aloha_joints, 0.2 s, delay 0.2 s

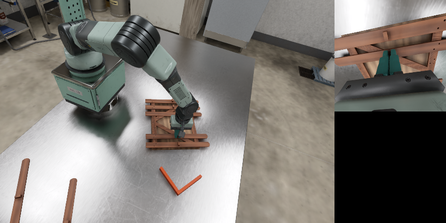R joints 26 63 32 103 120 -33 109, 475 -44 35, 0 0 -100, -90 -44 0, 7. Camera 527 -560 773, -16 64 -75, 92 37 12
[0.452, 1.101, 0.567, 1.791, 2.101, -0.584, 1.899, 0.07]

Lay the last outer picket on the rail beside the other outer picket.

[0.440, 1.099, 0.557, 1.793, 2.094, -0.579, 1.914, 0.27]
